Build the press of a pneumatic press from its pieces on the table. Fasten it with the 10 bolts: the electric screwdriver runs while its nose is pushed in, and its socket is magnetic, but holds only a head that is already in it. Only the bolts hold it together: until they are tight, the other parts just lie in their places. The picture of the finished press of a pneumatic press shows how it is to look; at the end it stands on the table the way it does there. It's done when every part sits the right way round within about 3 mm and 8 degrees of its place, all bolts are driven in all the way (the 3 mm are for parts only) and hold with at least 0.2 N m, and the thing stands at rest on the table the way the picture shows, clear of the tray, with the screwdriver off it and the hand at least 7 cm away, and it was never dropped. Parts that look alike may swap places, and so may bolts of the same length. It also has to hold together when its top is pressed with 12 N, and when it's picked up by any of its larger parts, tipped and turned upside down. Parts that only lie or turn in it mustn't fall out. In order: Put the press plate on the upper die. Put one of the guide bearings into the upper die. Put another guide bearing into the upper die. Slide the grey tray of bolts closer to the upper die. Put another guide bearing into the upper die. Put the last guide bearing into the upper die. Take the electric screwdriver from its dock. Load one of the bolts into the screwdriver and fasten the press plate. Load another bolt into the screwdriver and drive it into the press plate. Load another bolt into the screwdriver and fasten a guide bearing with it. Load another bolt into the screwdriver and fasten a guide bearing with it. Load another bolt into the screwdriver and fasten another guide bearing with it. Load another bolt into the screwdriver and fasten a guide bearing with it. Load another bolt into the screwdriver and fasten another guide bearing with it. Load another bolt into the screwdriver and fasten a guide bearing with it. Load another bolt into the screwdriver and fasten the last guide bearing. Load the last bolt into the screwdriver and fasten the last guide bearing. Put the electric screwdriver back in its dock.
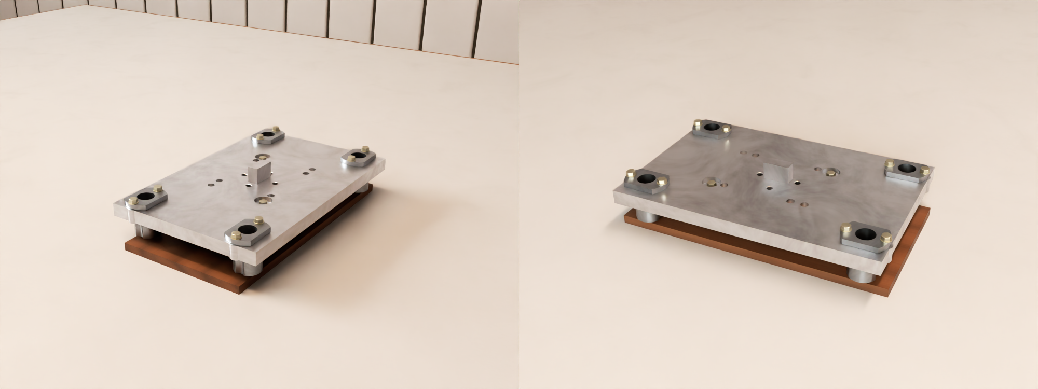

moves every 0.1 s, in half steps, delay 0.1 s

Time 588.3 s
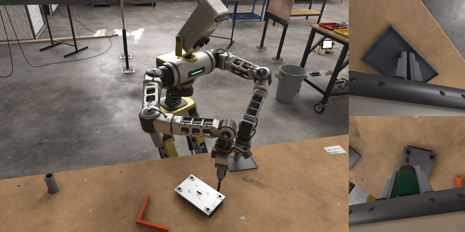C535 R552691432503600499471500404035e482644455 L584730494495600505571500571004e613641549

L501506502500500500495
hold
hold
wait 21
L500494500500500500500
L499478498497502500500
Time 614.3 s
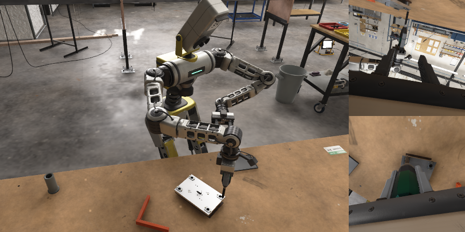C535 R557696427503600499471500404035e488645456 L564691498494512401600500494050e629659578

hold
R500508500
hold
hold
hold
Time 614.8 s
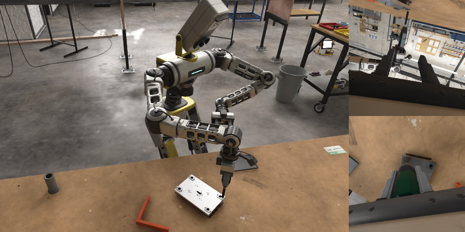C535 R557696427503600499471500404035e488645456 L564691498494512401600500494050e629659578

hold
hold
R500508500
hold
hold
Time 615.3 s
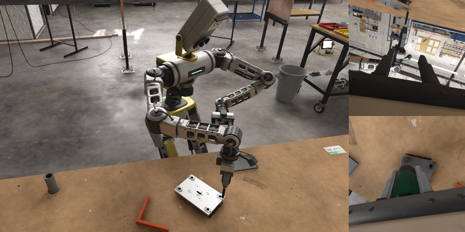C535 R557696427503600499471500404035e488645456 L564691498494512401600500494050e629659578

hold
R500508500
hold
hold
hold
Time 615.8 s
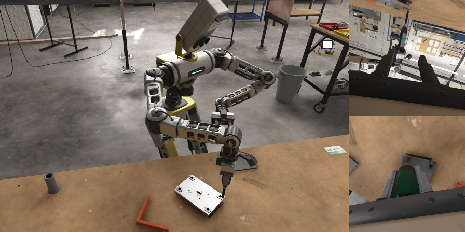C535 R557696427503600499471500404035e488645456 L564691498494512401600500494050e629659578

hold
hold
R500508500
hold
hold
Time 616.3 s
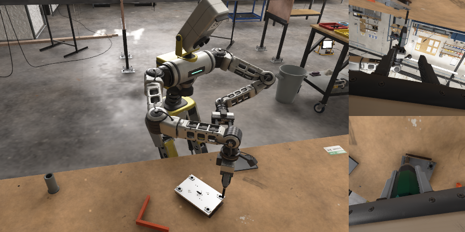C535 R557696427503600499471500404035e488646456 L564691498494512401600500494050e629659578

hold
R498508501
hold
R500508500
R500508500
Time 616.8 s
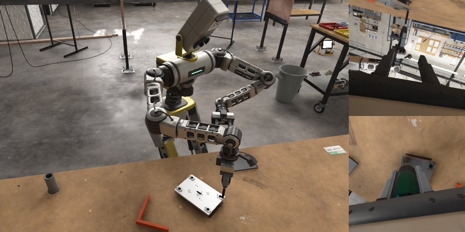C535 R557697427503600499471500404035e488646456 L564691498494512401600500494050e629659578

hold
hold
R500508500
hold
hold
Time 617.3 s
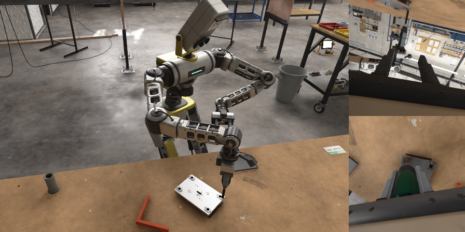C535 R557697427503600499471500404035e488646456 L564691498494512401600500494050e629659578

R500508500
hold
hold
R500508500
hold
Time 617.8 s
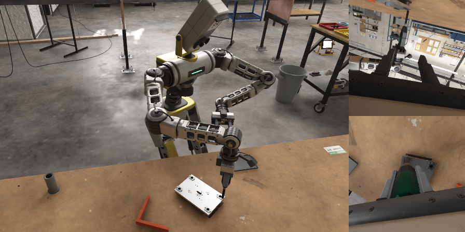C535 R557697427503600499471500404035e488646456 L564691498494512401600500494050e629659578

R500508500
hold
R500508500
hold
R500508500
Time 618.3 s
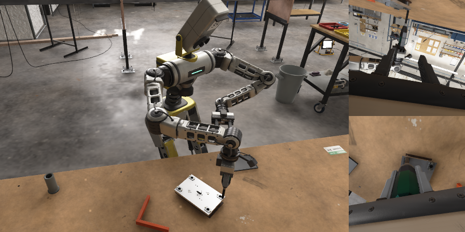C535 R557697427503600499472500404035e488646456 L564691498494512401600500494050e629659578

hold
R500510500
hold
hold
hold
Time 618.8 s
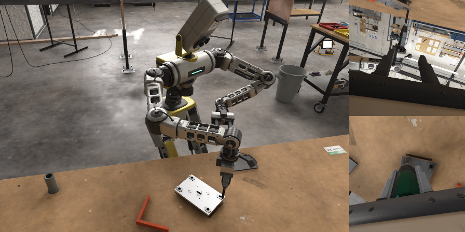C535 R557697427503600499472500404035e488646456 L564691498494512401600500494050e629659578

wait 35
R500506500
R500496500e497492500
R498482501
R490470501500502500500
R476456502500508500500
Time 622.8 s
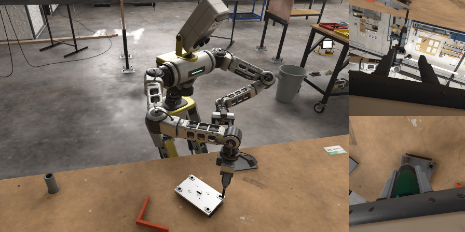C535 R556694427503600499471500404035e487644455 L564692497494512401600500494050e629659578

R444466506500516500500
R413482506500524500500
R395490506503530500500
R392490506503532500500
R393490507501532502500
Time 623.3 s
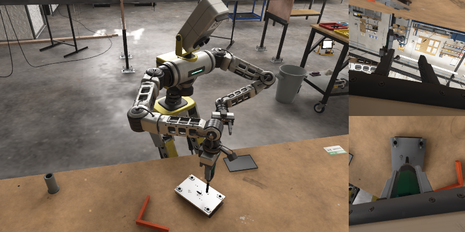C535 R537689429503600499453500412035e471643455 L564691498494512401600500494050e629659578

R393488507501530502500e403486525
R392488506501530502500
R392488506500532500500
R392490506500532500500
R395490506501530502500
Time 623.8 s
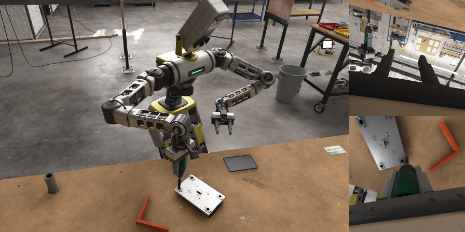C535 R505686431503600498428500431035e440640465 L564691498494512401600500494050e629658578

R395490506501530502500
R395488506501530502500
R393488507500530500500
R395488506500530500500
R393488507500530500500e448492563
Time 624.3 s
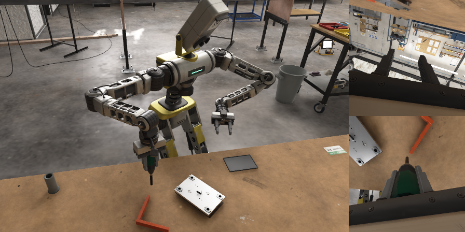C535 R476684432502600498411501454035e422636481 L564691498494512401600500494050e629658578

R393488507501530502500
R393490507501532502500
R395488506500532500500
R395490506498530501500e470496557
R393490507498530501500
